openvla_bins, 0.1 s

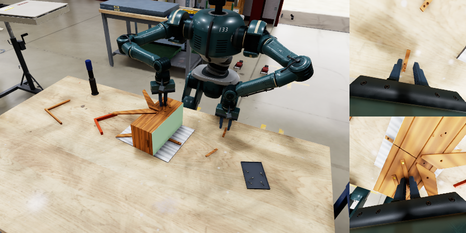R -58 -63 1210, -2 79 61, -97 12 -19, 11. L 260 54 1263, -1 79 61, -93 -24 29, 30. Base. Camera 860, 1 -79 -61

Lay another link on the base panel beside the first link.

128 129 128 128 128 128 0 128 128 128 128 128 128 69 128 128 128
